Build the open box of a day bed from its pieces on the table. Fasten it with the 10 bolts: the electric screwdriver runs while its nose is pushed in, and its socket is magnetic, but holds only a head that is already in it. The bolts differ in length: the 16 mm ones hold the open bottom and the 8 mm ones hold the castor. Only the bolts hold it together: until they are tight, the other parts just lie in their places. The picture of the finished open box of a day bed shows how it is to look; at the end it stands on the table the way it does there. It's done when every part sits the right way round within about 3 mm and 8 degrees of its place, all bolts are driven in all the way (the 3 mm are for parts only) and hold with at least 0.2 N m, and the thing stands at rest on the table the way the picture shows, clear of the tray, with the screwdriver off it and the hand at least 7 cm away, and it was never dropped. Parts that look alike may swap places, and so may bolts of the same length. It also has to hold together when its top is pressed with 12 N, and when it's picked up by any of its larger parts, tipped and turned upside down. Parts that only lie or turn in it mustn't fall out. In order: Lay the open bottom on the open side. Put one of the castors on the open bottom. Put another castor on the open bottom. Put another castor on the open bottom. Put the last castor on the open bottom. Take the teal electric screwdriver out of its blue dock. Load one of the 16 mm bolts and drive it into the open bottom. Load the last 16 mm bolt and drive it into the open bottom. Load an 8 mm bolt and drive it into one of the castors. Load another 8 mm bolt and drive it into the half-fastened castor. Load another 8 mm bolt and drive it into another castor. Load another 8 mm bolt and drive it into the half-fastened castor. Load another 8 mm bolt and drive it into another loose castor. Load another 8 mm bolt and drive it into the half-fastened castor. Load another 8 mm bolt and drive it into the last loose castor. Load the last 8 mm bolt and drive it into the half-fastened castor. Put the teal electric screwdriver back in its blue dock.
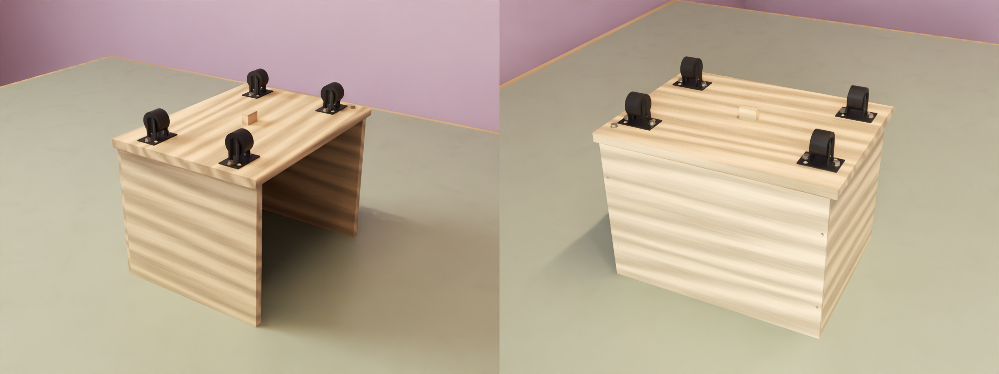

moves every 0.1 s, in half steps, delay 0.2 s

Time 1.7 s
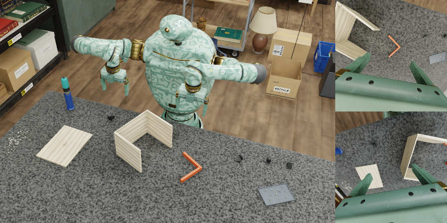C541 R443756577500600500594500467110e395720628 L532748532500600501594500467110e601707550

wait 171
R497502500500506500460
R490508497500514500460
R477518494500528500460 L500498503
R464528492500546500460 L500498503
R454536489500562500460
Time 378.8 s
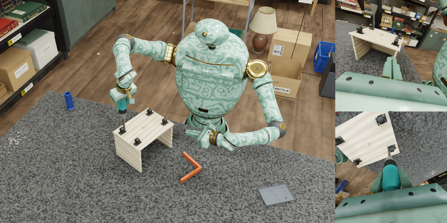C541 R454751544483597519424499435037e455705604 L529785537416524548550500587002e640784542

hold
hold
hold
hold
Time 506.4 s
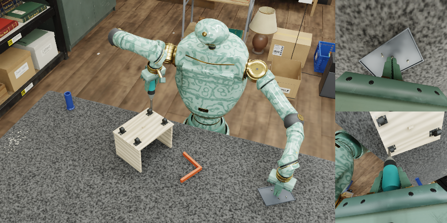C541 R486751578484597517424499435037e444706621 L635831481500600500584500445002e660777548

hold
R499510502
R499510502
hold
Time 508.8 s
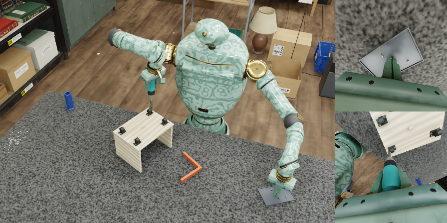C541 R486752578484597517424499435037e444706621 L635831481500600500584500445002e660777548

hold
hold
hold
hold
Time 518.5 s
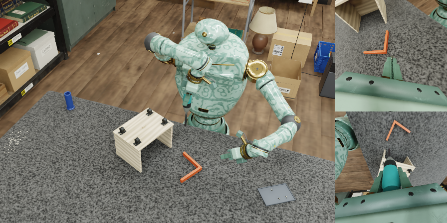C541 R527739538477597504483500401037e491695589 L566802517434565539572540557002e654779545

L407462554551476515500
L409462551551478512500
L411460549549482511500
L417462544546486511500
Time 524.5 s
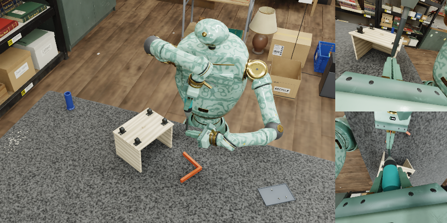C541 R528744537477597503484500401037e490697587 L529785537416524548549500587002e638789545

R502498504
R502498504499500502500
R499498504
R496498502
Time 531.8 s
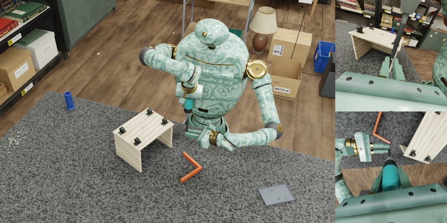C541 R530745539504597523401500516037e485707582 L529785537416524548549500587011e638789545

R497484500 L502498501
R488476499500496500500 L506500499
R472470497500488500500 L514504495498500499500
R450472491499478502500 L528512485490502500500
R429478486499468502500 L544518477478506504500
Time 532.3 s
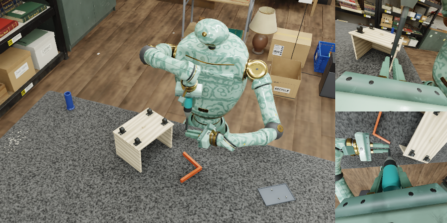C541 R529742538503597523401500514036e486704584 L530786537416524548549500587011e639789545

R410486482500460500500 L562524466458514507500
R399492479500454500500 L576530456438522507500
R396496480499454502500 L584532452423530508500
R395496479499452502500 L590534447414538510500
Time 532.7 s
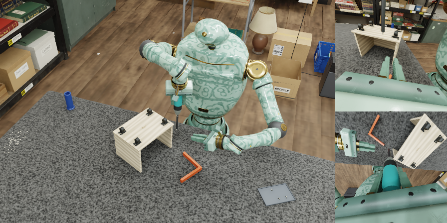C541 R513738535498597524401500490037e484700587 L540790531418532547555520581011e645787546

R393496477499452502500 L594534444411546507500
R398496478499452502500 L594532444414550507500e518486498
R406502479499456502500 L594530444415556505500
R418508483499462502500 L593530446419562503500
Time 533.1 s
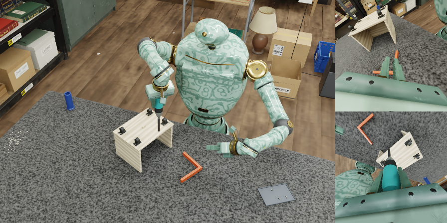C541 R491738530490597521410500457037e482700588 L559797519428555542569562537011e650783546

R439516486499474502500 L596530446423566501500
R460522491499484502500 L596530446427570499500
R481526496500492500500 L597530447429574496500e501496498
R494526498 L596528446436578493500
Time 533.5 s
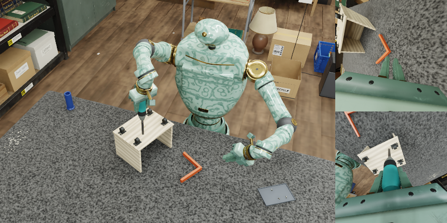C541 R475741527485597518423500437037e479703588 L579804508443575534567566466011e653780546

R498520499500500500500 L597528444441582490500
R500512500 L595528443445584488500
R500504503 L597528444449586485500
L599528445454588482500e504496498
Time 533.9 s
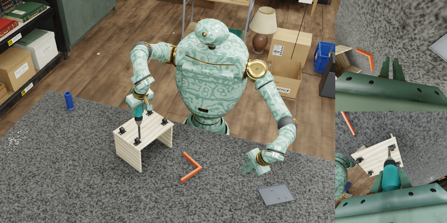C541 R473747526485597518424500435037e476705587 L600810496463590522533535412011e652780545

L597528447461590479500
L597530447466590475500
L584534455472578477500
L568538463480562480500
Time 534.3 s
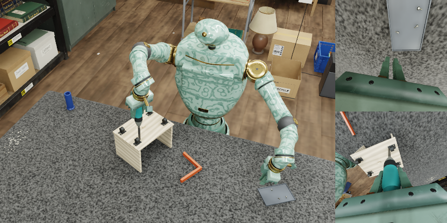C541 R473747526485597518424500435037e476705587 L621817485485598510473506404011e651781545

L546538474486540485500
R502496501 L526536484491522491500
L510528493495510496500
L504518498
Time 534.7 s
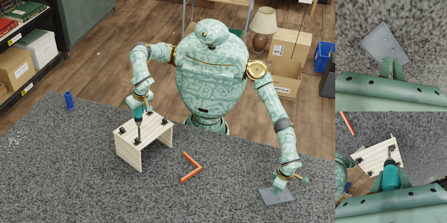C541 R473747526485597518424500435037e476705587 L633825477499600501438500421011e649784546

L500508500
hold
hold
hold
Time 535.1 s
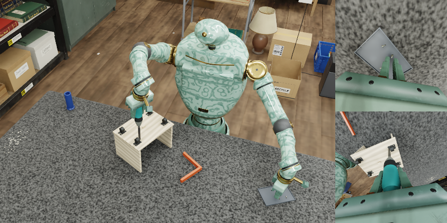C541 R473747526485597518424500435037e476705587 L634828477499600500436499423011e649785546

hold
hold
hold
hold
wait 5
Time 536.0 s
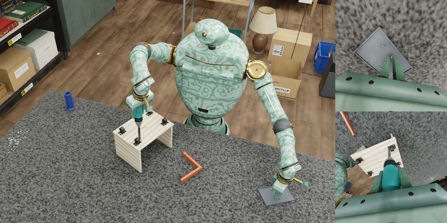C541 R473747526485597518424500435037e476705587 L634828477499600500436499423011e649785546

hold
hold
hold
hold
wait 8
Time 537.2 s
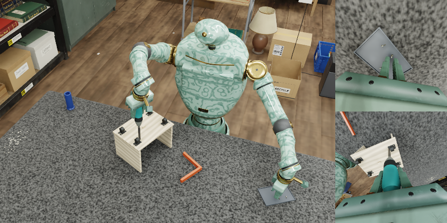C541 R473747526485597518424500435037e476705587 L634828477499600500436499423011e649785546

hold
hold
hold
hold
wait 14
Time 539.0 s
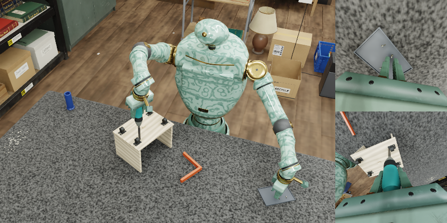C541 R473747526485597518424500435037e476705587 L634828477499600500436499423011e649785546

hold
hold
hold
hold
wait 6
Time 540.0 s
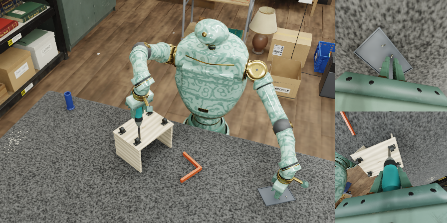C541 R473747526485597518424500435037e476705587 L634828477499600500436499423011e649785546

hold
hold
hold
hold
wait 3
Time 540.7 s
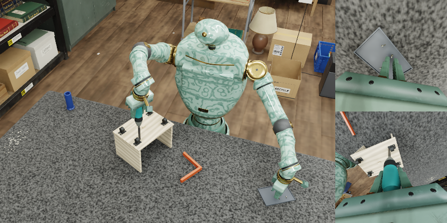C541 R473747526485597518424500435037e476705587 L634828477499600500436499423011e649785546

hold
R500498503 L502502501
R499500502 L502504501500498500500
R499502502 L499508502
R499502502 L499510502500496500500
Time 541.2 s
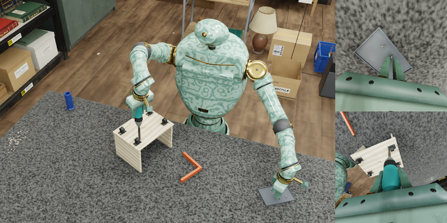C541 R473747526485597518424500435037e476705587 L634829477500600500436499423011e649785546

R499502502 L500508503
L502504501500498500489
R502498501
R503498502
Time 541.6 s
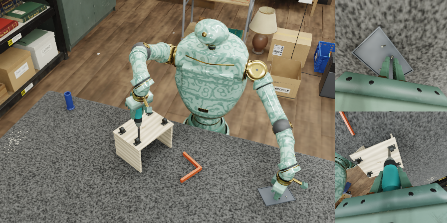C541 R473748526485597518424500435037e475706587 L634831477500600500438500421011e648786547

R504498505 L500500503
R501498506
R498498503
R494498501
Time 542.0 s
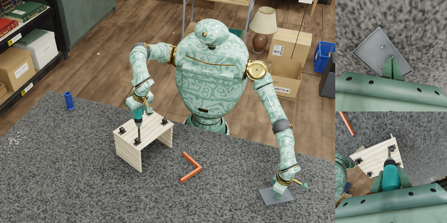C541 R473749526484597518424500435037e475705588 L634831477500600500438499421002e648786547

R497496498
R502496497
R506498499
R506498502
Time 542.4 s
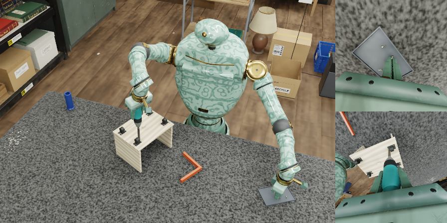C541 R473749526485597518424501435037e475706587 L634831477500600500438499421002e648786547

R502498504
R499498504
hold
hold
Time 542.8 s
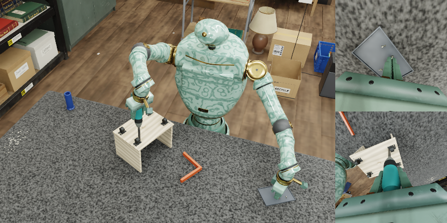C541 R473749526484597518424500435037e475706588 L634831477500600500438499421002e648786547

hold
hold
hold
hold
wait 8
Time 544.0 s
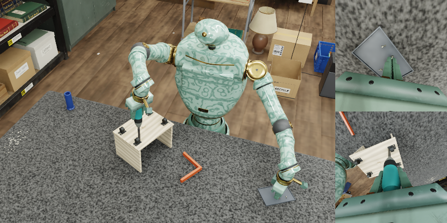C541 R473749526485597518424500435037e475706588 L634831477500600500438500421002e648786547

hold
hold
hold
hold
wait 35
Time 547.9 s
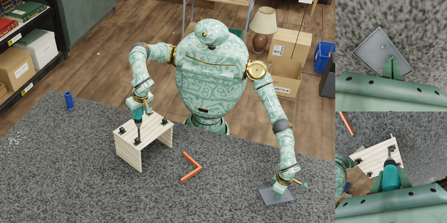C541 R473749526485597518424500435037e475706588 L634831477500600500438500421002e648786547

hold
R502500501
R502504501
R500508500
R500512503
R502514501 L500500500
R500512500
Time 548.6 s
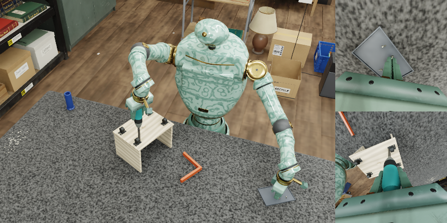C541 R473750526484597517424500435037e474706588 L634831477500600500438499421002e648786547

R500512500 L500494500
L497486500500498500500
L489472505502490501500
L476464512505480506500
